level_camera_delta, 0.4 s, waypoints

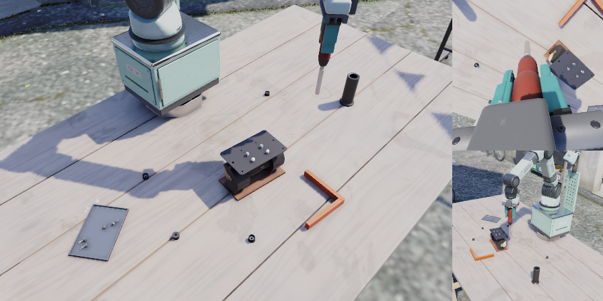R 234 473 827, 0 100 0, -6 0 -100, 34. Camera 814, 0 71 71, 100 1 0

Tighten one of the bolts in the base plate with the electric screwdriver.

R378538408499557500466
